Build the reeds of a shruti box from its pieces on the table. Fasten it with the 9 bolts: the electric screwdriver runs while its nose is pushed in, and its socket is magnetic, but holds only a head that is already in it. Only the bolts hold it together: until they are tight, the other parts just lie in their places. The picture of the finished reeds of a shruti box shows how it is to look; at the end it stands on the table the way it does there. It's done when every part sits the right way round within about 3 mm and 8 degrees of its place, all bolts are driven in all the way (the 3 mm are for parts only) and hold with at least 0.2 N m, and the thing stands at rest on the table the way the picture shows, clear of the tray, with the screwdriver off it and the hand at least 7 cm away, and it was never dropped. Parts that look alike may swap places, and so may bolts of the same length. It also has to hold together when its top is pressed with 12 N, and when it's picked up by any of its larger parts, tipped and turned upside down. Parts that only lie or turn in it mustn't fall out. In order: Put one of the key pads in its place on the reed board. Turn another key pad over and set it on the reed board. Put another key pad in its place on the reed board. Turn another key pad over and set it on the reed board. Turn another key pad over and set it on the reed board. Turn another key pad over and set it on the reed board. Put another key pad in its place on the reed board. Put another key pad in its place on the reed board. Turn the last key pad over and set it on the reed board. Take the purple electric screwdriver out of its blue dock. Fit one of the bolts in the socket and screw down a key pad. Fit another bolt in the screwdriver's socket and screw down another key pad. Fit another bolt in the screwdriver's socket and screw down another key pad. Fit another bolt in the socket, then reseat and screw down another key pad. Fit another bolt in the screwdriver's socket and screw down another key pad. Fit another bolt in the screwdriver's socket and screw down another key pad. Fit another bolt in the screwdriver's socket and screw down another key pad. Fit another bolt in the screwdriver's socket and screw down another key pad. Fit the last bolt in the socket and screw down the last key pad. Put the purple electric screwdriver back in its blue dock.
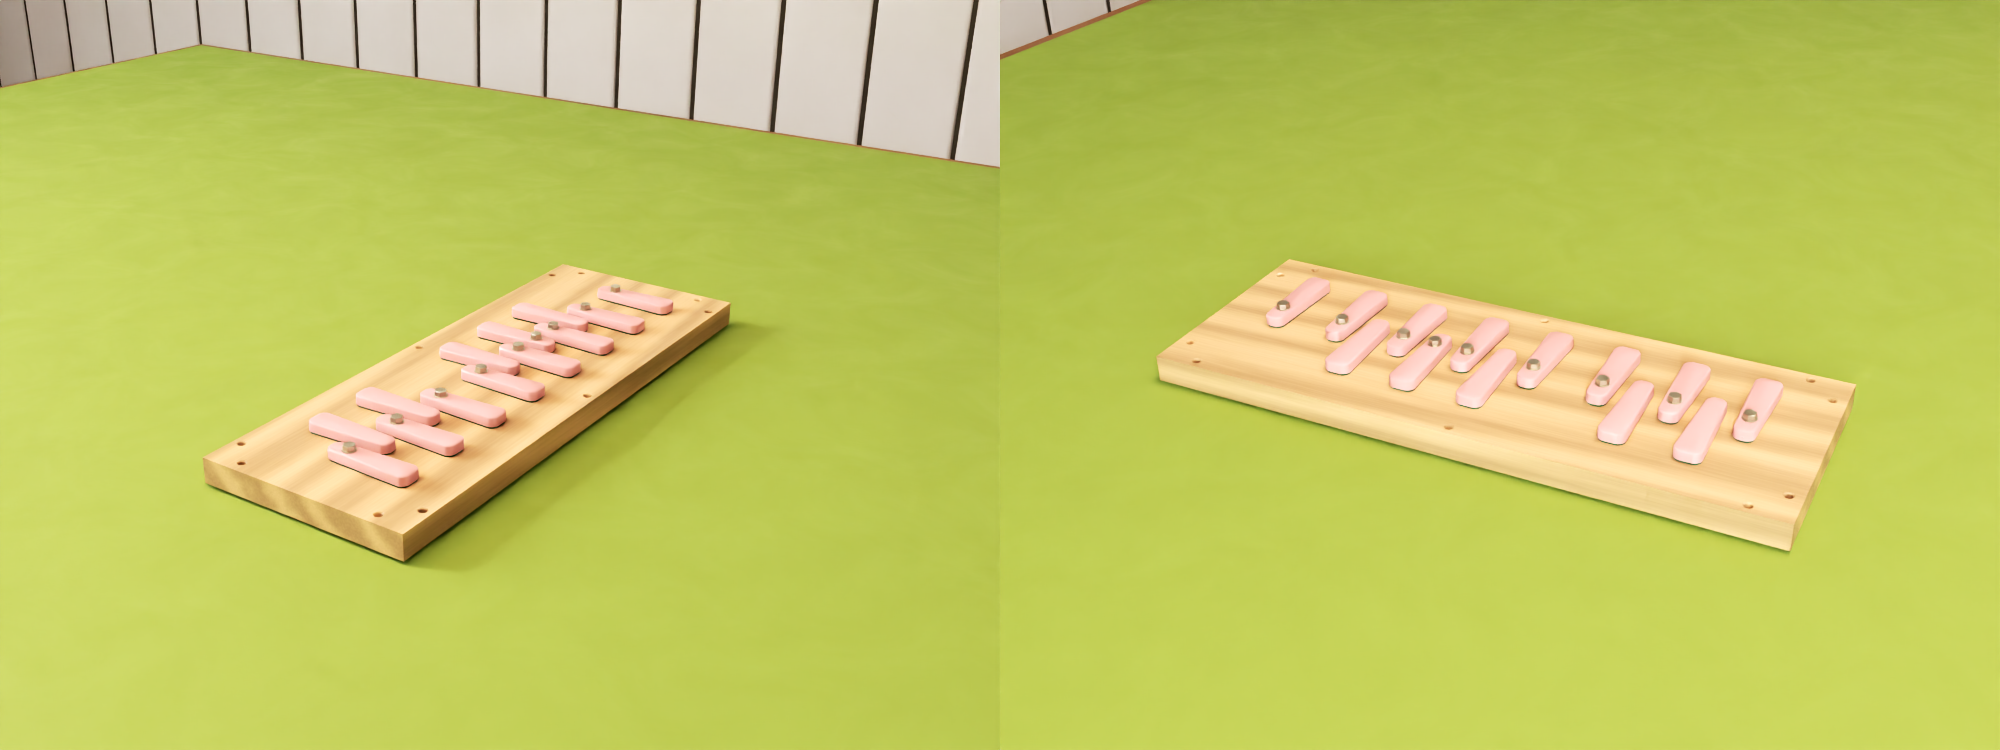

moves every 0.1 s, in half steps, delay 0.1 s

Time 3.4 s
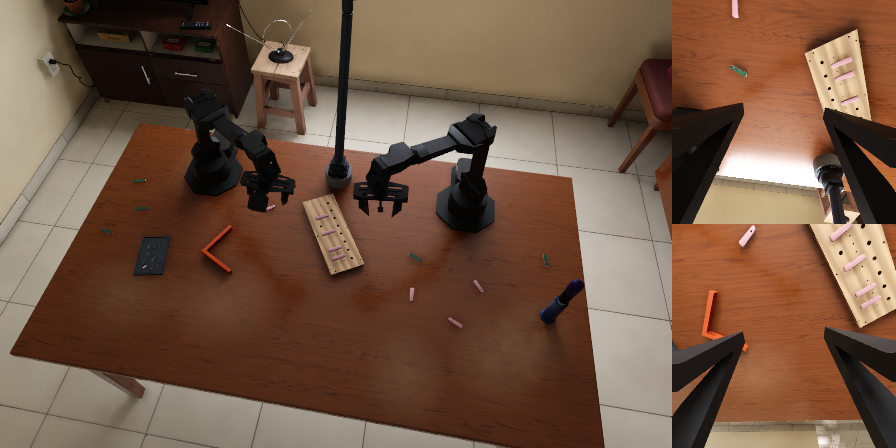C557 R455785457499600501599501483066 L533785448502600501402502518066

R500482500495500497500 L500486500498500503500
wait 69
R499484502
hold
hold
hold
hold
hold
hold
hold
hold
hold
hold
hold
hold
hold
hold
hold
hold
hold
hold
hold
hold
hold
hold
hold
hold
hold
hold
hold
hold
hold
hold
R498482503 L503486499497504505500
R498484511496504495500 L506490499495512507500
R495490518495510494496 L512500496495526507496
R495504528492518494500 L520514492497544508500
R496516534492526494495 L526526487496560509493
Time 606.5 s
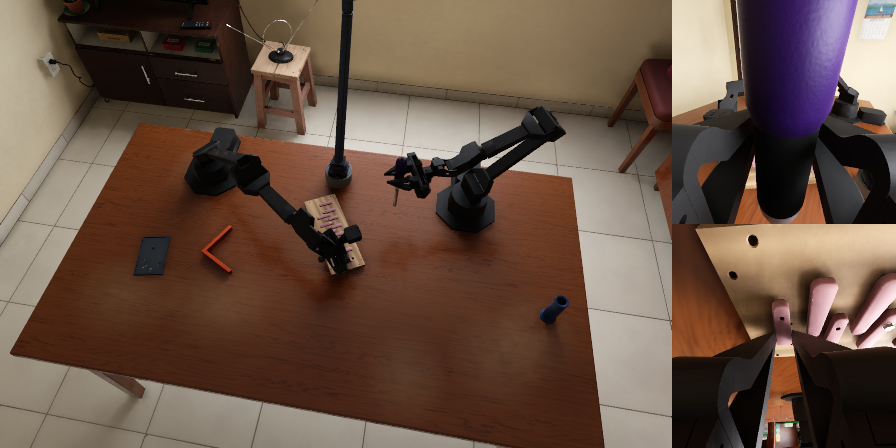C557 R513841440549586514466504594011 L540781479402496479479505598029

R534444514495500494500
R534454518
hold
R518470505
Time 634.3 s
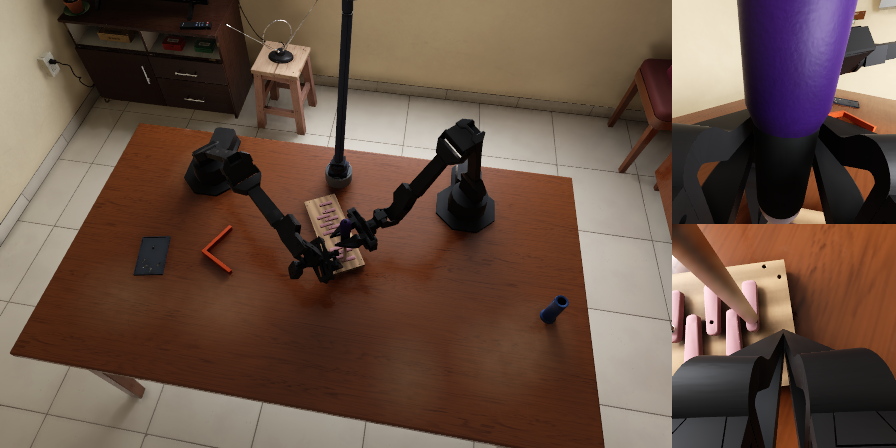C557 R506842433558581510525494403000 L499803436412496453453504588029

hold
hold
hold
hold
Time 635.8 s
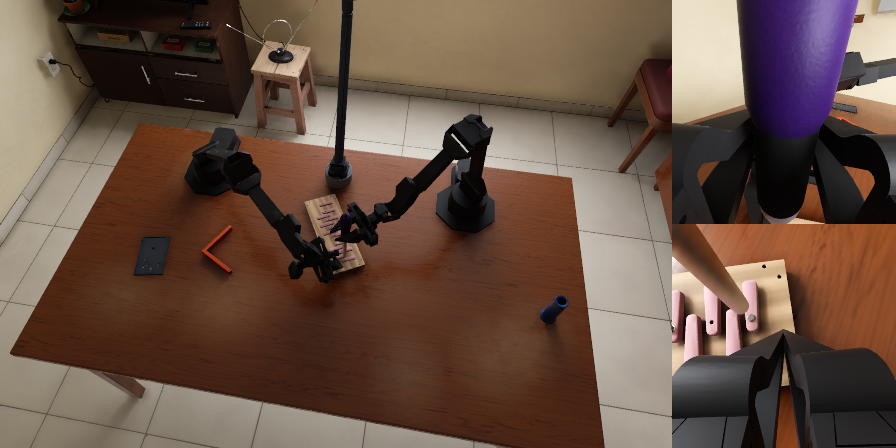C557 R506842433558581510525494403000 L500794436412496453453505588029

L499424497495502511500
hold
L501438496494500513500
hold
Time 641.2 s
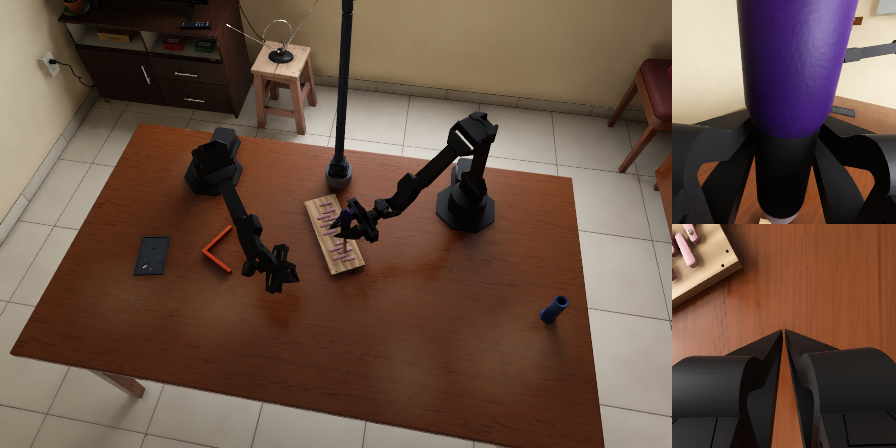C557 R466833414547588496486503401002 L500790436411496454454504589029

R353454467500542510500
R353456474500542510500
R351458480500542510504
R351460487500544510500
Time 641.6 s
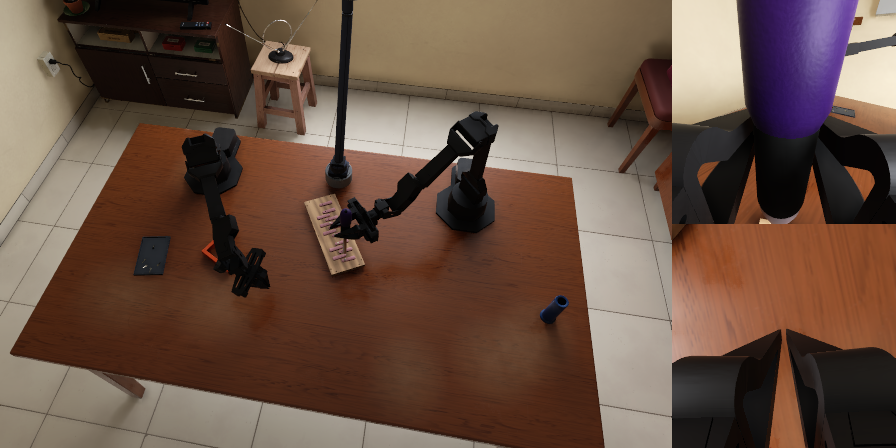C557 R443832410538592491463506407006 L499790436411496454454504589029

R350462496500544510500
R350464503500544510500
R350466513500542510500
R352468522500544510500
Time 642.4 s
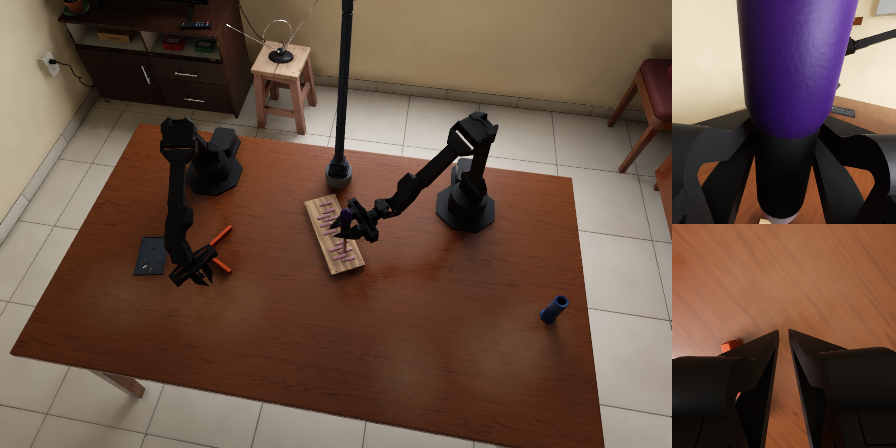C557 R397832416521597487424507435008 L499790436411496454454504589029

R363476561502544511500
R366478571504546512500
R372478577504546512500
R378478581504546512505
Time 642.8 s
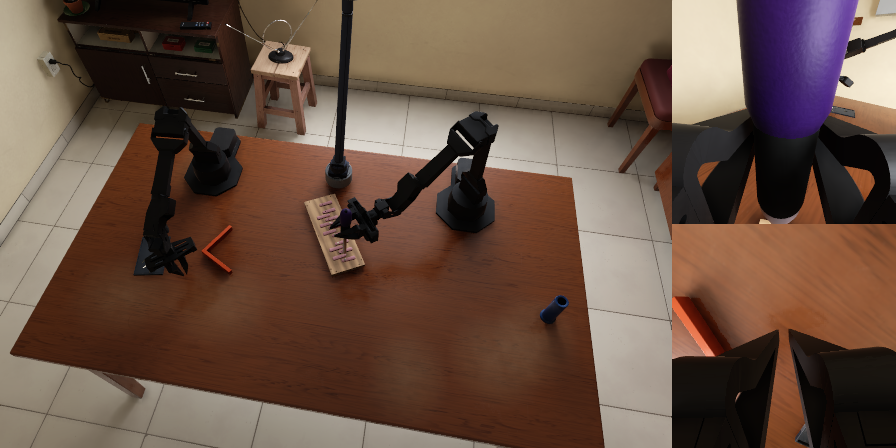C557 R376833427512599488410505456008 L499790436411496454454504589029

R385478586505546511503
R388480595505546511500
R393484603505546511500
R402490607505546513500
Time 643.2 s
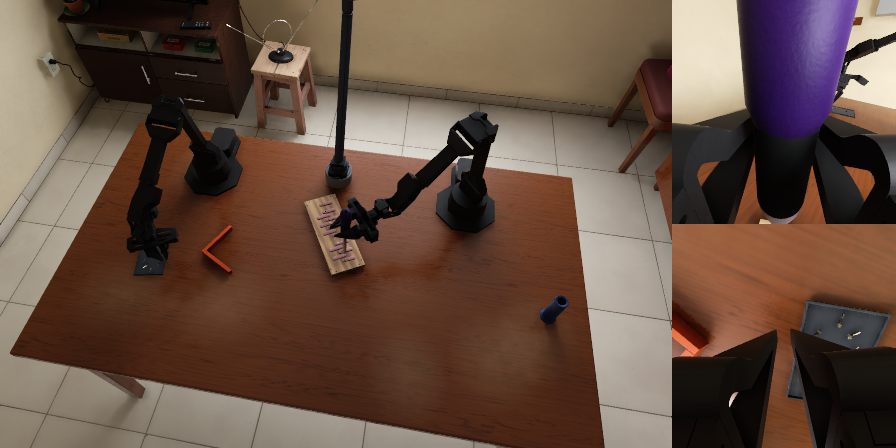C557 R358833441504600492402502480011 L499790436411496454454504589029

R418504599505540511500
R445532574504528508500
R467552545504518505504
R484550523
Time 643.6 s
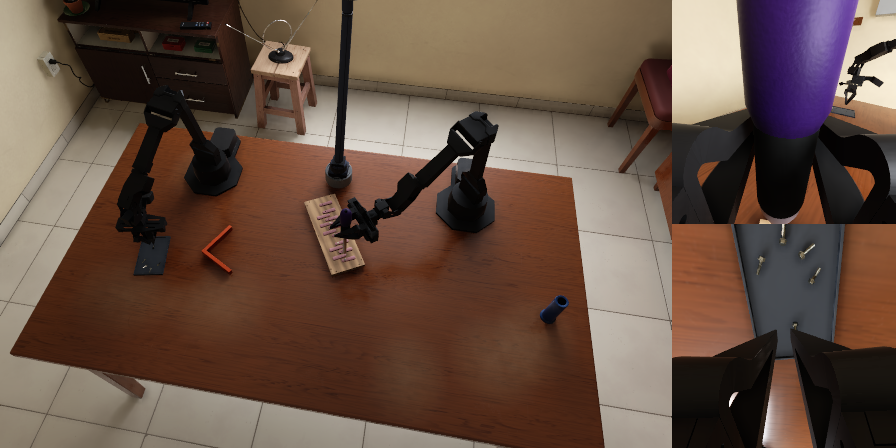C557 R346837456498600497400498500011 L500790436411496454454504589029

R493542510
R495528504500502500497
R494516501
hold
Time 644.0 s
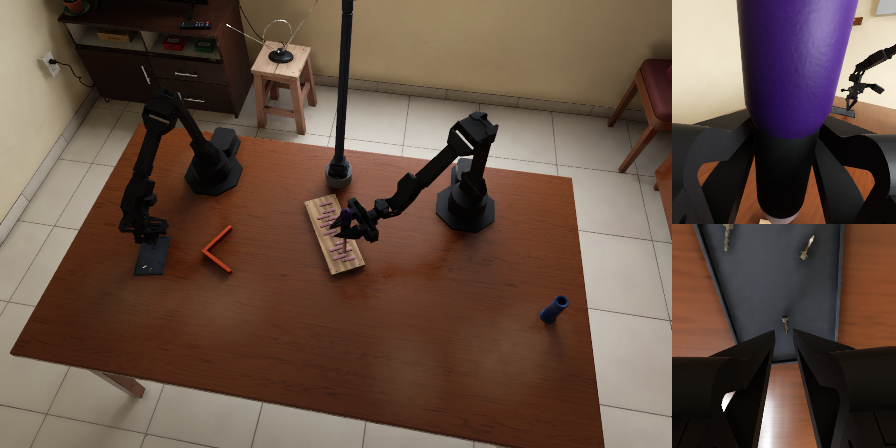C557 R346844458498600498400498502012 L499790436411496454454504589029

hold
hold
hold
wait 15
R494498498
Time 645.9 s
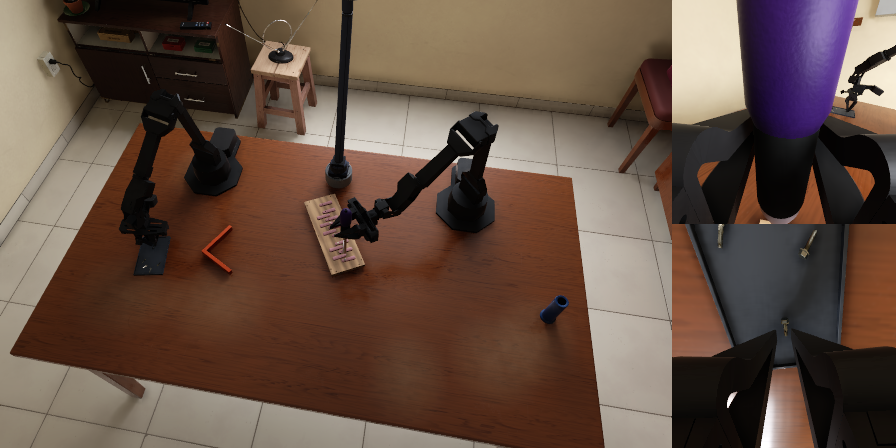C557 R346844458498600499400498502012 L499790436411496454454504589029

R492500494
R490500493
R488500489
R486498488
R486498488
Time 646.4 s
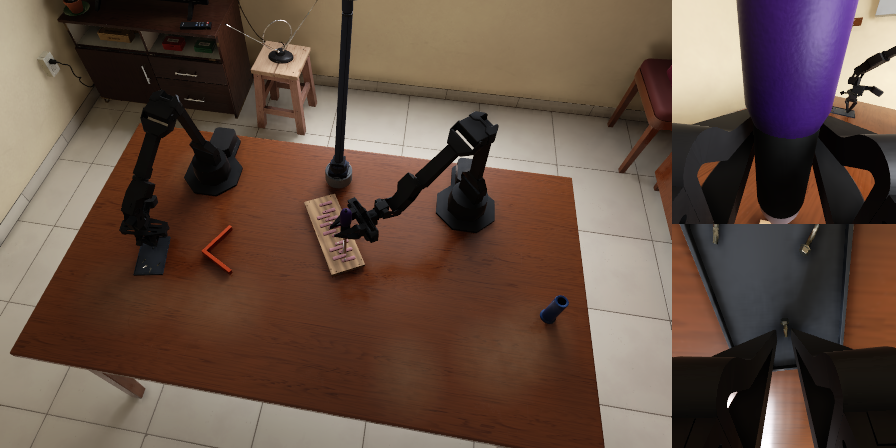C557 R346846458498600500400498502012 L499790436411496454454504589029

R490500490
R490502493
R491506496
R492506497
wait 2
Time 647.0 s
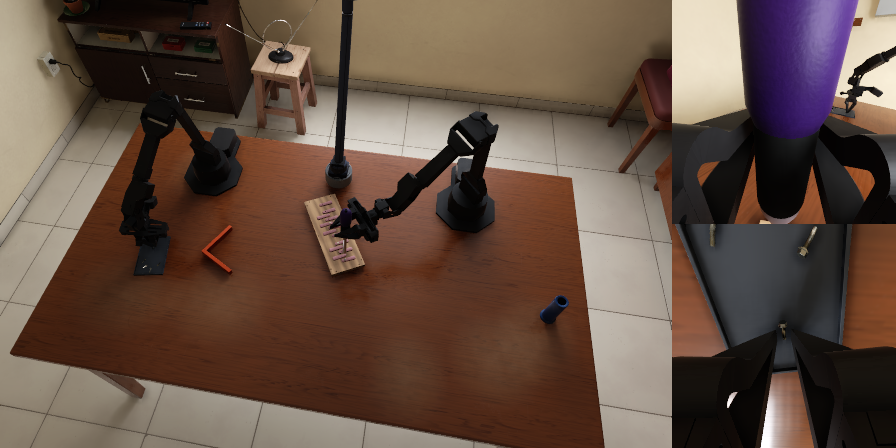C557 R345846458498600499400498502012 L499789436411496454454504589029

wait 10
R492506497497502501496
hold
R493506500497502501497
hold
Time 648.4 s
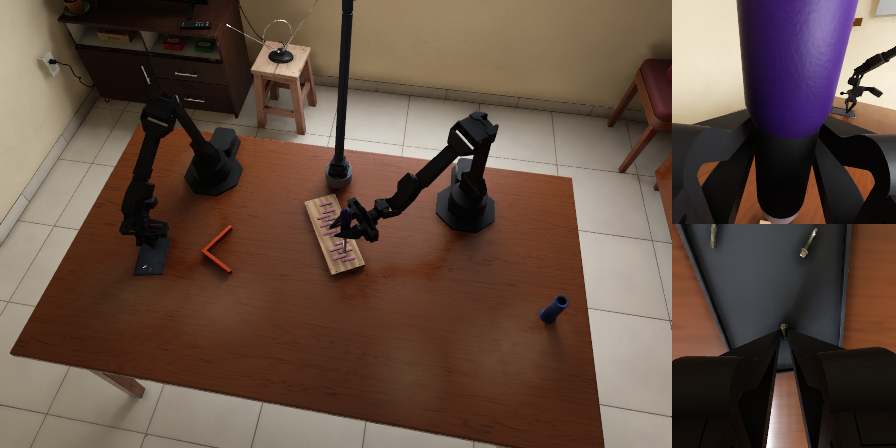C557 R345846458498600498400498503003 L499789436411496454454504589029

R493506500499500502500
hold
R493506500499500502497
hold
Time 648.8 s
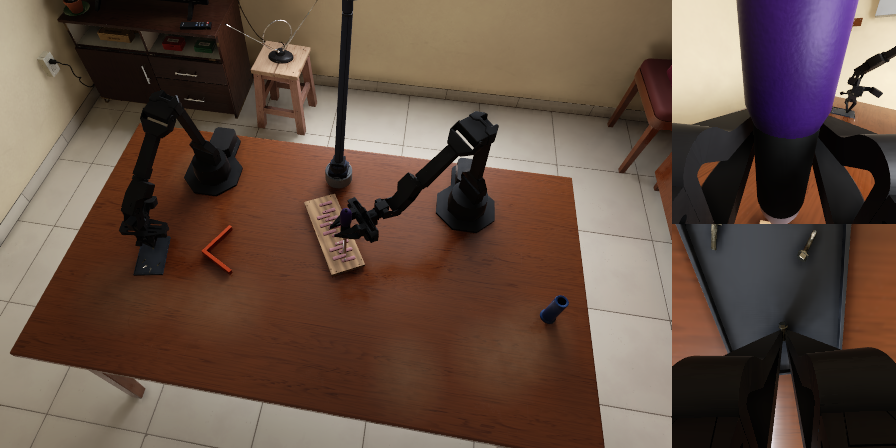C557 R345846457498600498400498503002 L499789436411496454454504589029

hold
R493506503499500502504
hold
hold
hold
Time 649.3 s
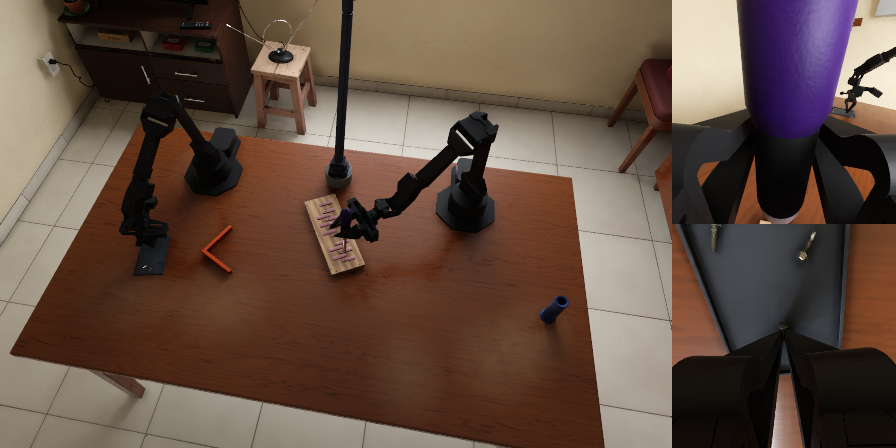C557 R345846457498600497400498503002 L499789436411496454454504589029

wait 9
R491492499499500502500 L496454499
R490462490495500504500 L482458498494502513500
R495432482493494503500 L460456499490504518500
R516404470491482499500 L434450501487506525500
R546404451488466492500 L412442505486508531500
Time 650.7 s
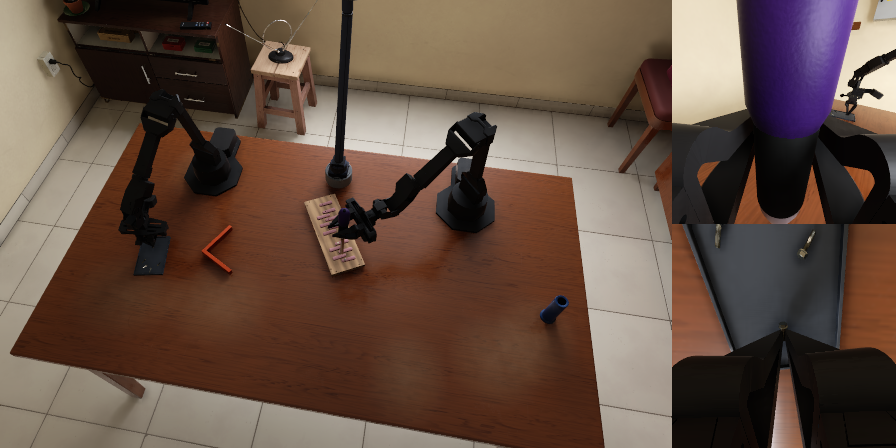C557 R345841457499600498400499500002 L496788435411491455454504589029

R587438436491444482500 L397432509482510536500
R621470426491428474500 L393430511482510541500
R640486424489418470500 L396432513481510542500
R648494429487416467500 L403438518481510545500
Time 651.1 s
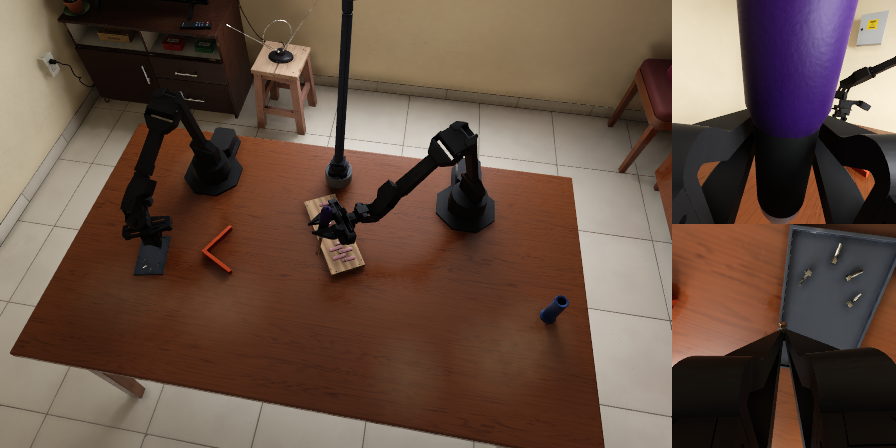C557 R361836449512599497407510465002 L480784436412474460458504591029

R651490436485416465500 L409442523481510545500
R651486443482418466500 L417448528482510544500
R653482450479420464500 L427454532482510544500
R656480457477420463500 L439458536483510542500
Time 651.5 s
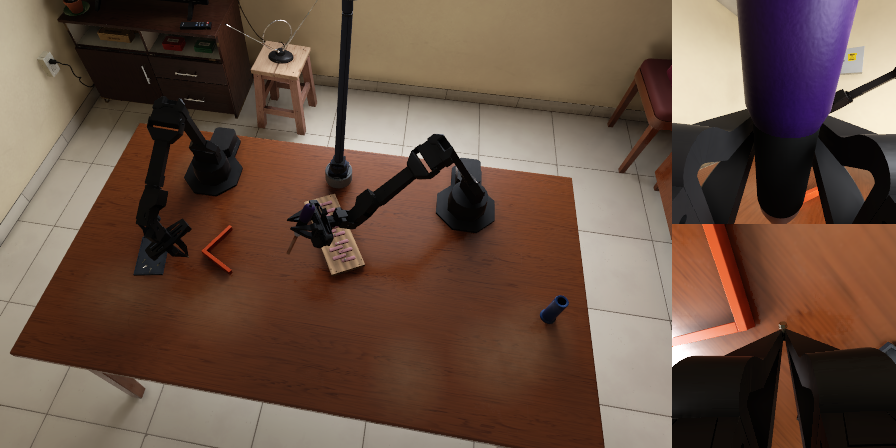C557 R384836441531595501437521426002 L466782439417455468462503592029

R660480462474422460500 L453462536486508539500
R662478469471422461500 L467462533489508534500
R665472475470424460500 L479460527491506528500
R665468482468426458500 L488460521492504522500
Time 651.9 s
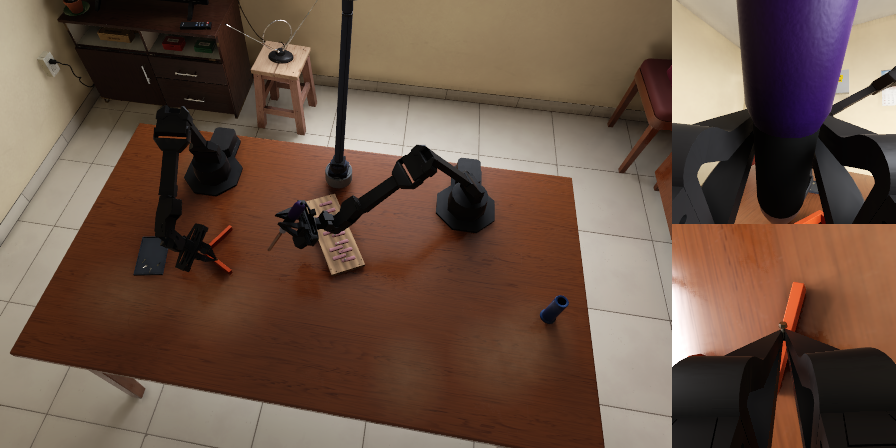C557 R409835437549587507480519404002 L459783443423443473465503594029

R659464491467428456500 L495458514495502518500
R646464496468434458500 L498458511
R625466501473444462500
R600460503477458470500
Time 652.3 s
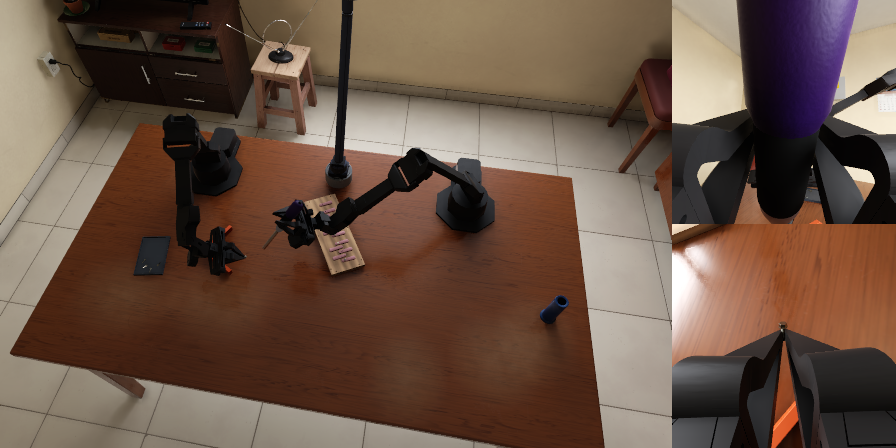C557 R432832437563576516521503402002 L458783444424440474466503594029

R572446501482476480500
R550440498485488487500
R531444497488496492500
hold
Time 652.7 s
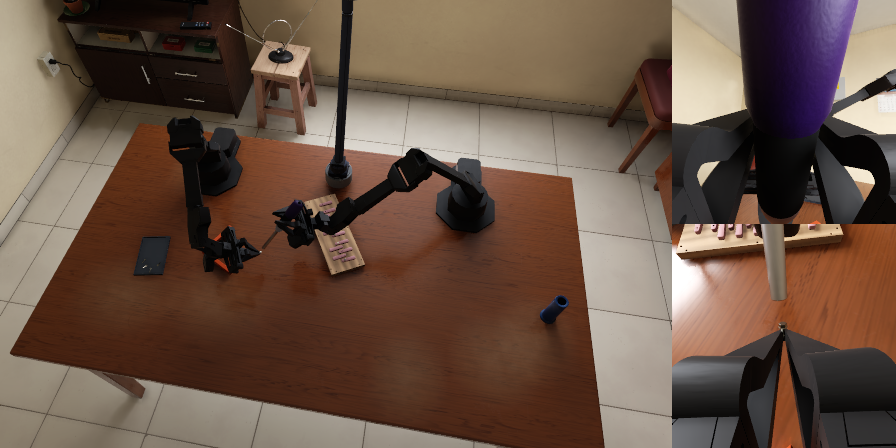C557 R440829439567572520531497405002 L458783444424440474466503594029

R513454492
hold
hold
hold
hold
L505456506
L507452505
L508450503
L508448503
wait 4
L509448501
hold
hold
hold
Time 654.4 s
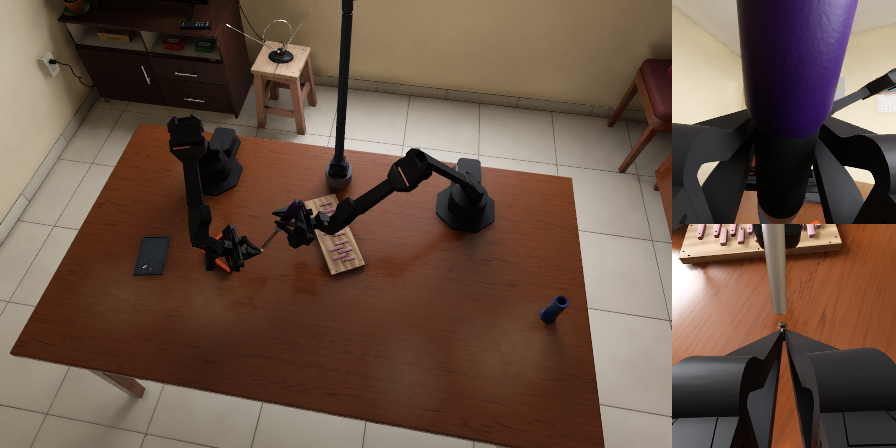C557 R441828439567571519531496405002 L457783444424440475466503594029

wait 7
R510462492
R511462495
R511460498
R512460501
R512460504
R511464505
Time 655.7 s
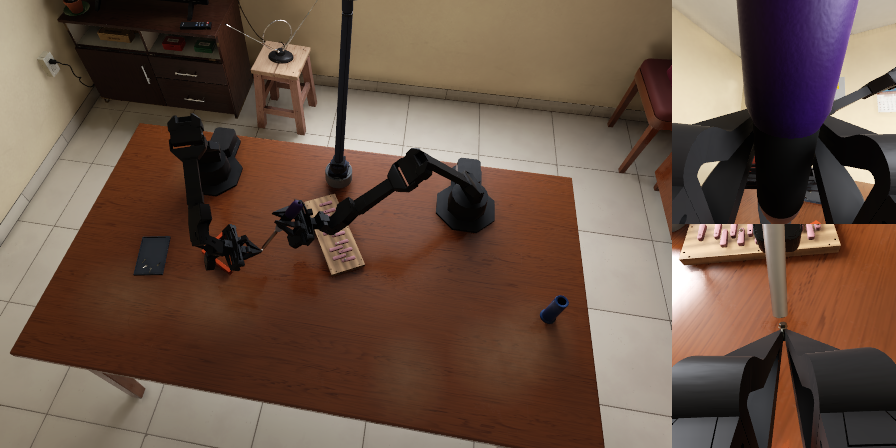C557 R441826439568571519531495405002 L457783444424440475466503594029

R512466504
R511468502
R512466501
R512466501
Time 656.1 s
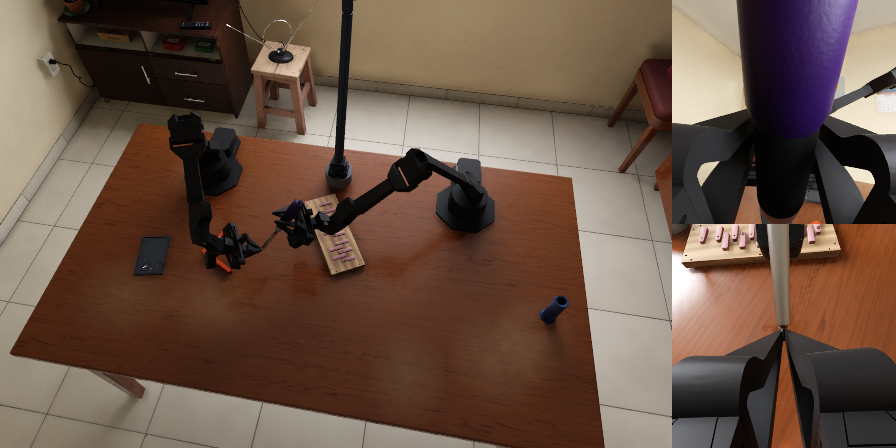C557 R442826440568571519531495405002 L457783444424440475466503594029

R512464501
hold
R512464501
hold
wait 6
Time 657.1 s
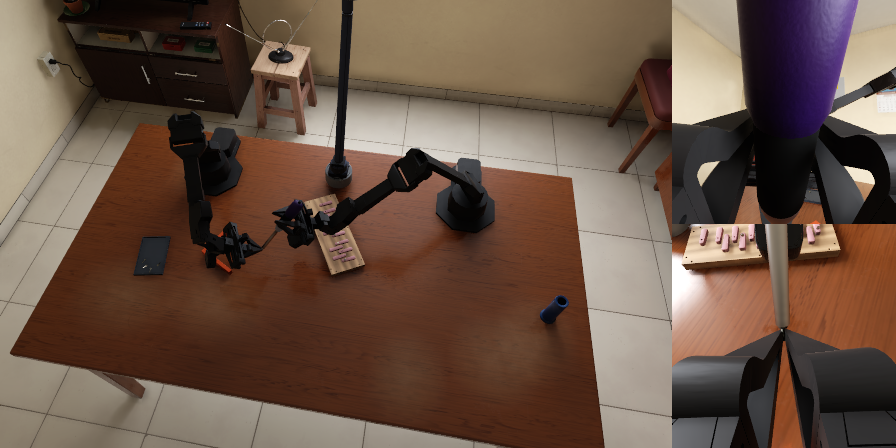C557 R442825440567571519531496405002 L457783444424440475466503594029

hold
hold
hold
hold
hold
hold
R508466498
R507466497
R503468495
R500468493
hold
hold
hold
R501468488
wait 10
R502468489
R508464491 L509456497
R516458494492498494500 L508460496497498508500
R527450499491498492500 L505470496498498506500
R538440504491496489500 L503478495498498503500
R545436509 L501484496499498502500
R551432511492494487500 L499488494500498500500
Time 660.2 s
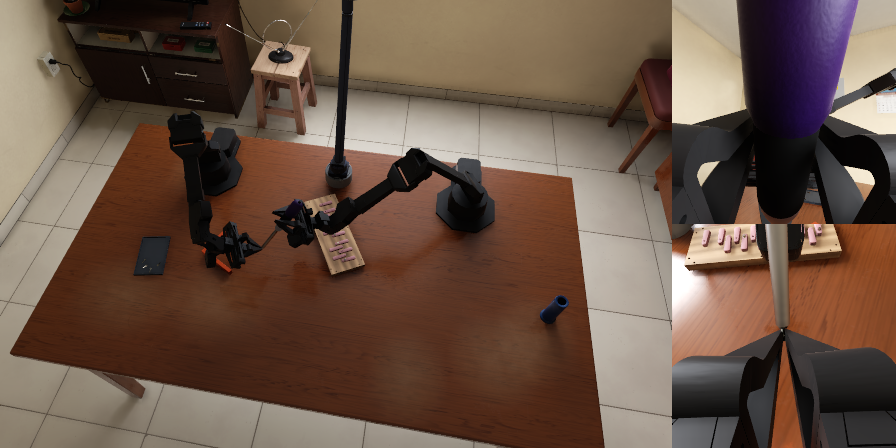C557 R442825440568571519531497405002 L457782445424439475466503594029

R553434512
hold
L501488496
hold
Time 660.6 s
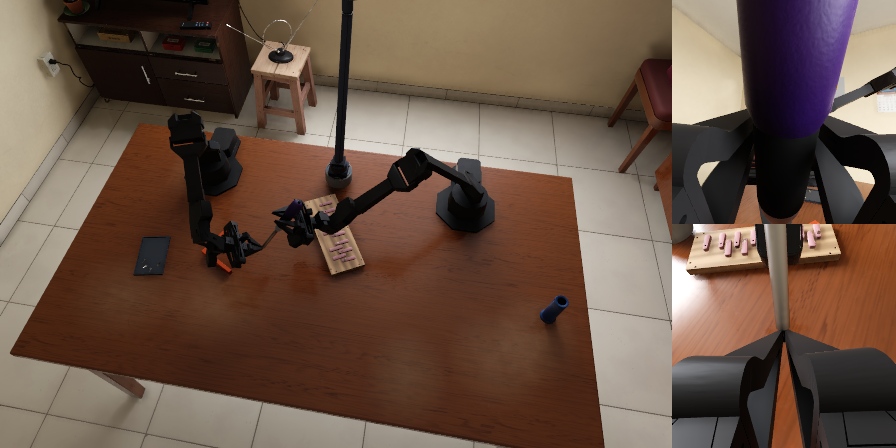C557 R443824440568570520530497405002 L457783444424440474466503594029

hold
R545440509
hold
hold
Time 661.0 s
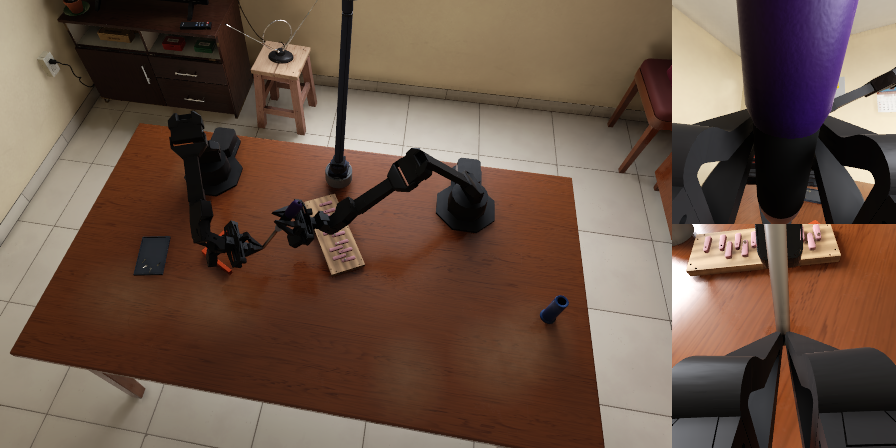C557 R443824440568570520530497405001 L457783444424440474466503594029

R545440509488494489500
hold
hold
R544442511
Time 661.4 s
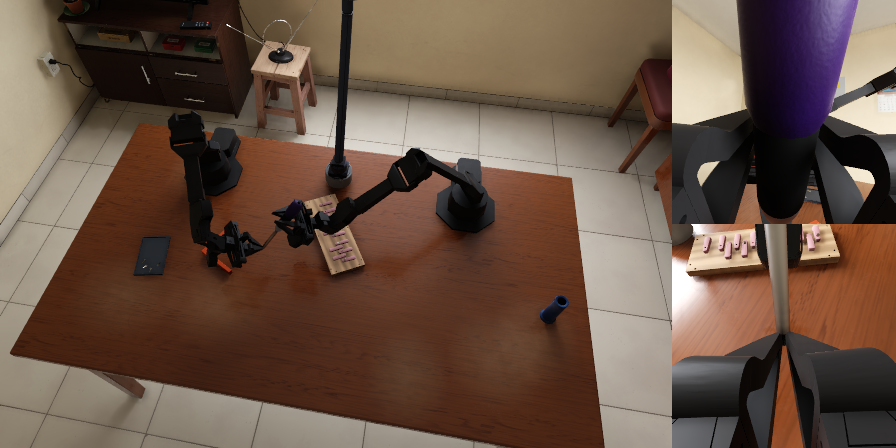C557 R443824440569570519530497405002 L457783444424440474466502594029

L501486498
R536448508488494492500 L504478498498500503500
R527454504489494495500 L506468499497500505500
R516460501491496496500 L507458500496500509500
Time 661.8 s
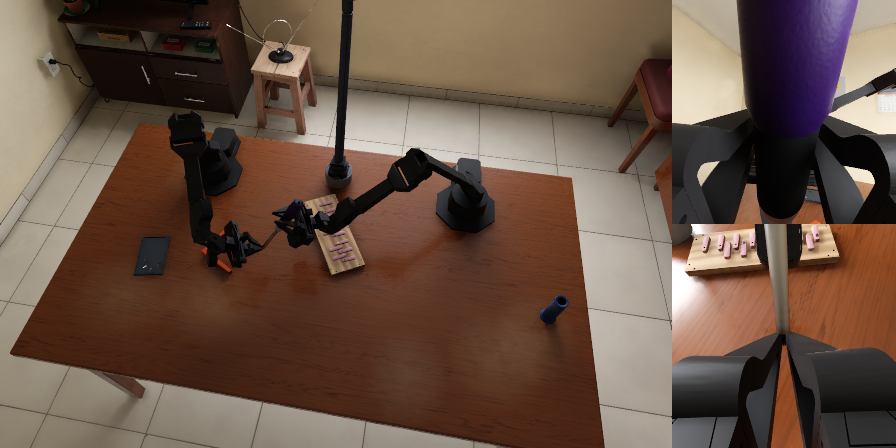C557 R443824440568571519530496405002 L457783444424440474466503594029

R508466498491496499500 L510450500
R507466497 L510448500496500512500
R509466497491498499500
R508466496
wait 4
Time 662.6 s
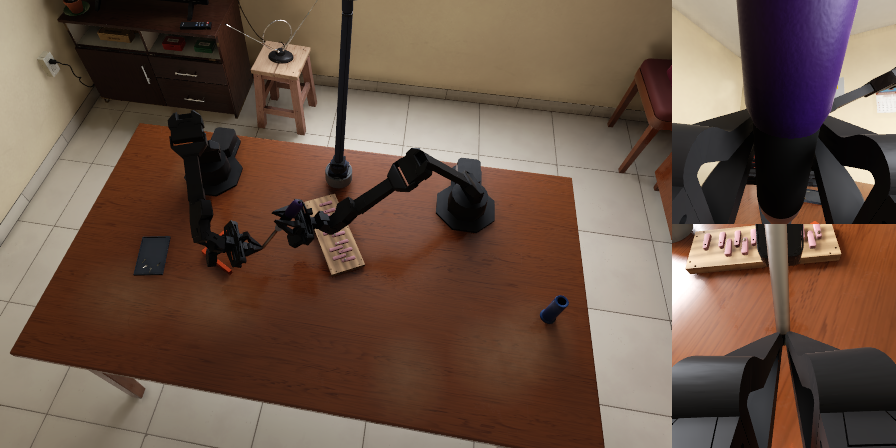C557 R443824440568571519531497405002 L457782445424440475466503594029

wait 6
R508468496491498496514
R508468496491498496511
hold
hold
hold
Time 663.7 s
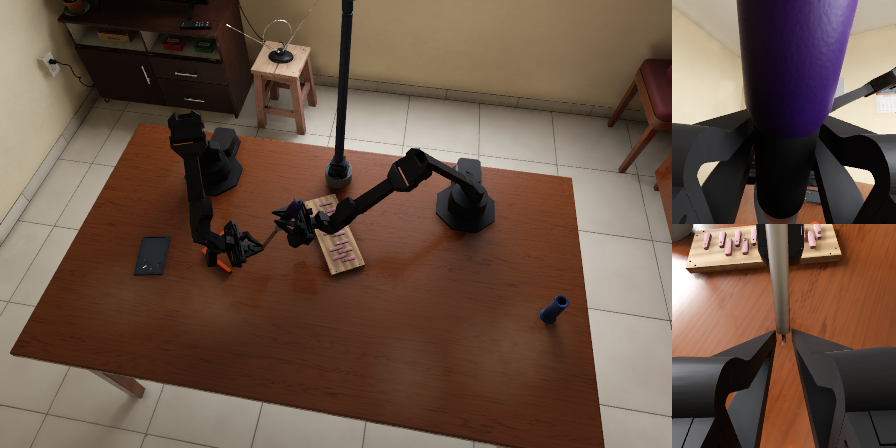C557 R443824440568571519531496405013 L457782445424440475466503594029

hold
R508468496
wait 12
L511446498
L517434500
R506474495492500497500 L526424501498498511500
R496494492494500498500 L537418499499498502500
R494514491497500501503 L548410494501496496500
R514526490498502503500 L558416489505494486500
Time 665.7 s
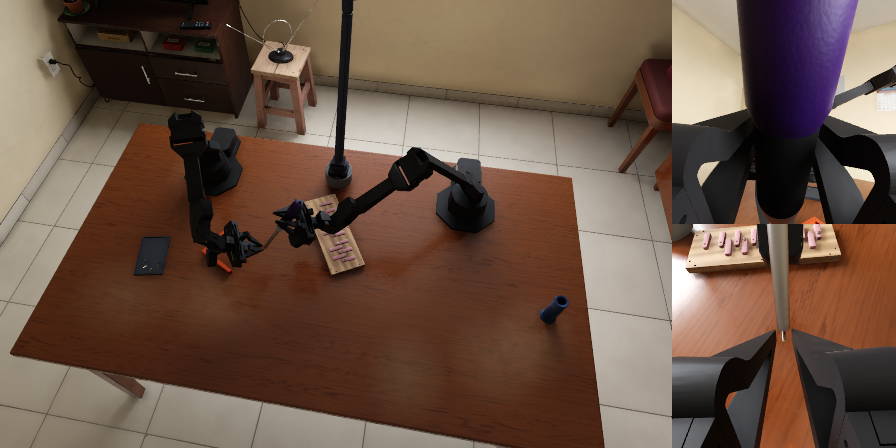C557 R443824440568571519531495405013 L459782445422443474466503594029

R544530492499506509494 L570430487508492478500
R588524500497510515500 L578446488509490472500
R629516511496510517495 L587456494509492470500
R651510521493510514500 L595468500510492468500
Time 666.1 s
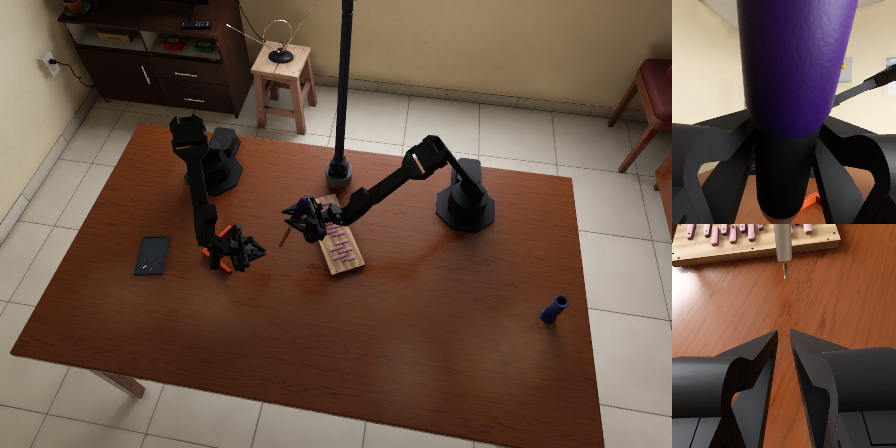C557 R449830440564575517526499404006 L467781443414459468464503593029

R654506526491510513500 L601478504510494468500
R649502530489512509500 L610488510510494471500
R646496535488512506497 L610494513509494472500
R643488543487512501500 L600500513508494478500
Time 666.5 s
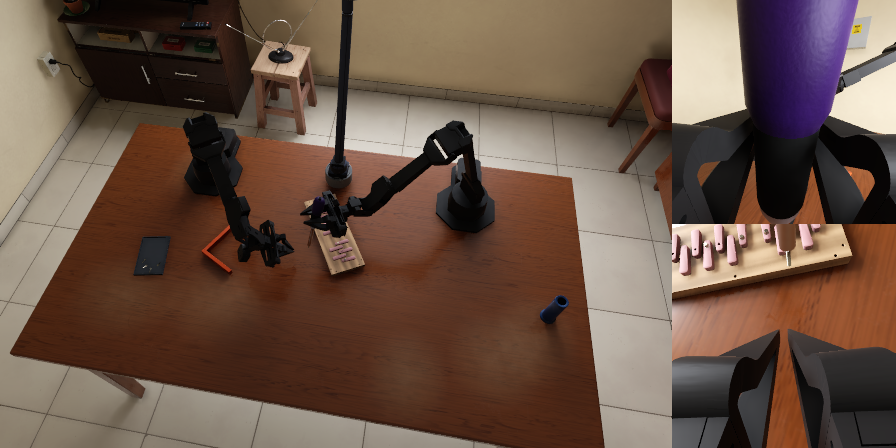C557 R472834445558581512520500402002 L482785444409482463462504592029

R636484545488512499500 L584504509506496485500
R621488542489510495500 L559512502505498493500
R603492534 L538516494501498498500
R577498519 L523504491
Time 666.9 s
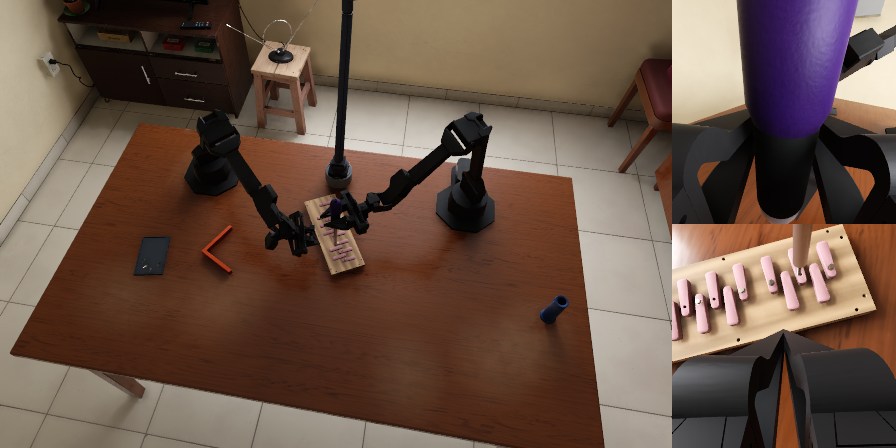C557 R491836453557582505514497401000 L493793446408497461461505592029

R553500505 L513490492
R537498496 L506486495
R525492493
R519486494
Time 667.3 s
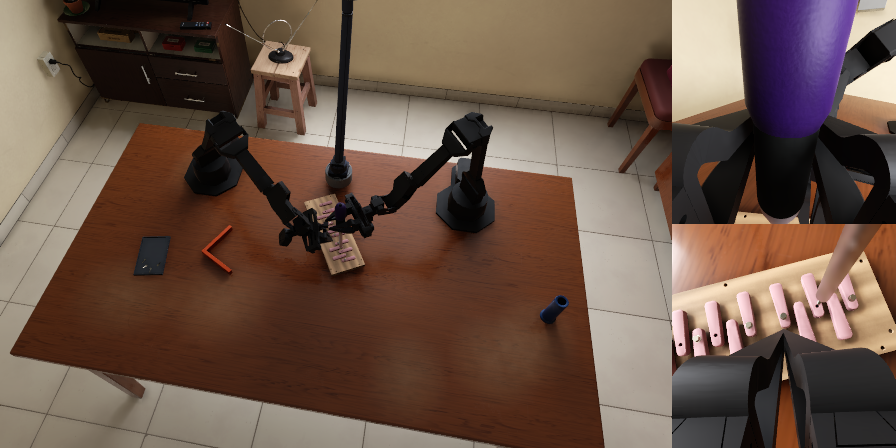C557 R498839456557582504513496401000 L496795446408497461461505592029

hold
hold
R515478496
hold
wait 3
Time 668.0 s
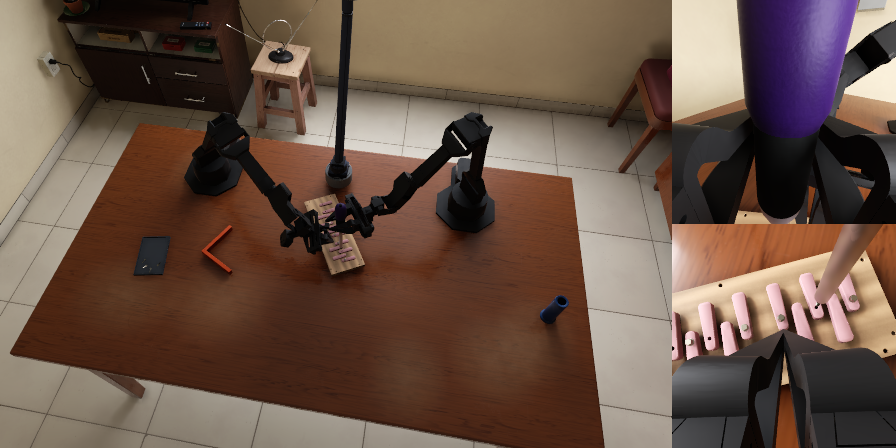C557 R499839455557582504513495401000 L496796446408497461461505592029

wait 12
R514480497 L501480496
R514484497
R516490499 L502484494
R513496502496500495500 L503488495
R512502504 L505490493
R508504506 L505490493
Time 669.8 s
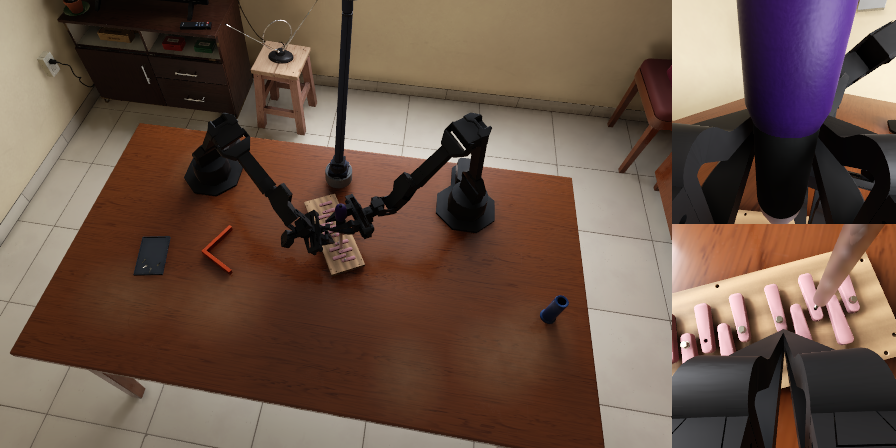C557 R499840455558581503513494401000 L496797445408497461461505592029

R507506507 L505488493
R505500506
hold
hold
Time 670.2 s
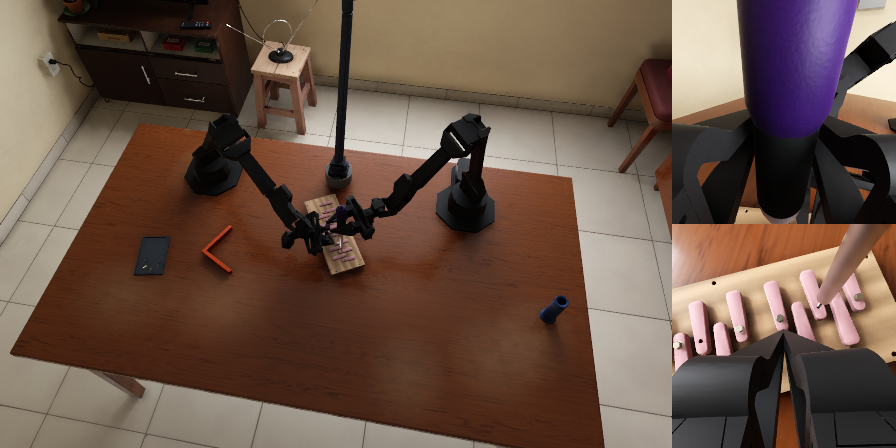C557 R500842455559581502512494401000 L496798445408497461461505592029

hold
hold
hold
hold
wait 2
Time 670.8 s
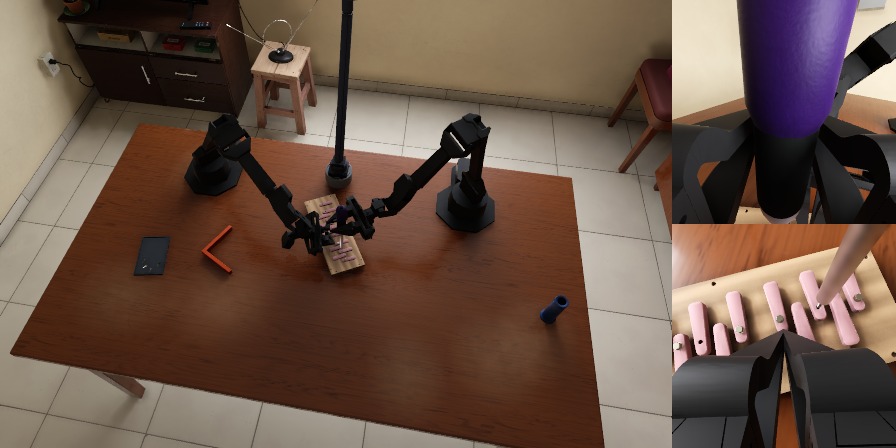C557 R500842455559581502512494401000 L496798445408497461461505592029

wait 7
L501482496
L503482495
hold
hold
hold
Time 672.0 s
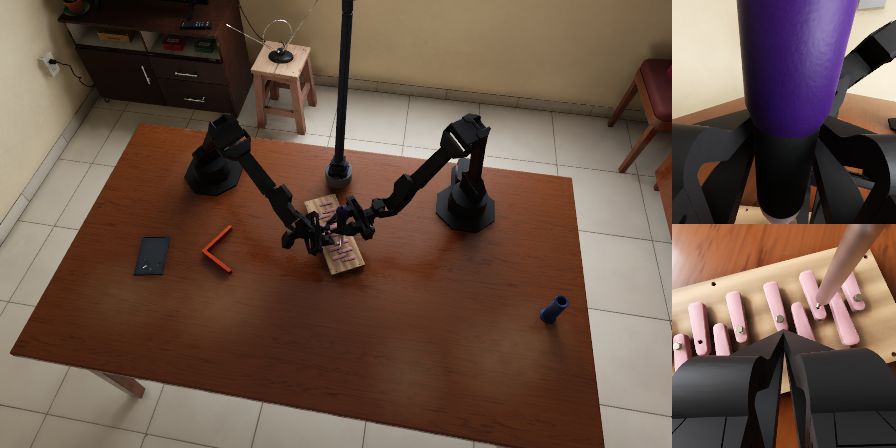C557 R500842455559581502512494401000 L496798445408497461461505592029

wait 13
L502480494
L502482494
L502484494
L502486494
L502486494
L501486496
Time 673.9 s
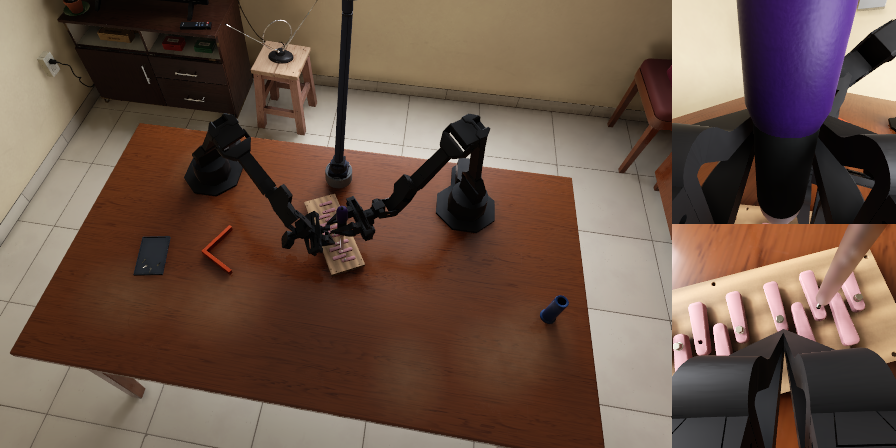C557 R500842455559581502512494401000 L497799445408497461461505592029

hold
hold
hold
hold
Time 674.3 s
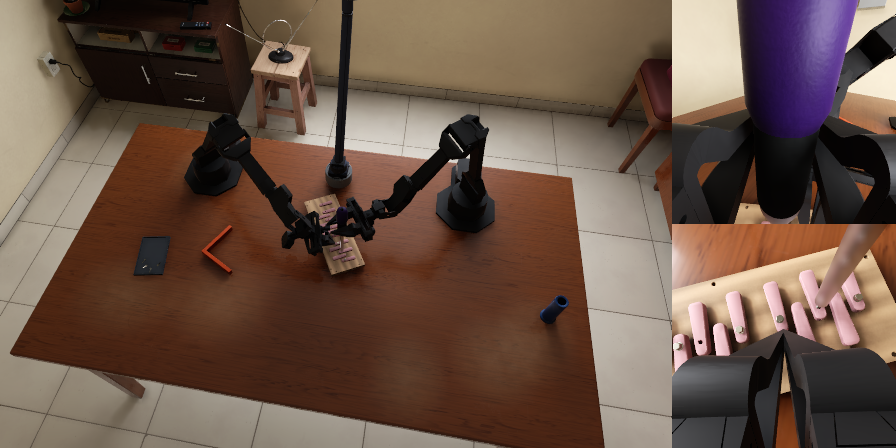C557 R500842455559581502512494401000 L497800445408497461461505592029

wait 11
L496476495
L493476495
L489474495
L488470496498500506500
L488468496
hold
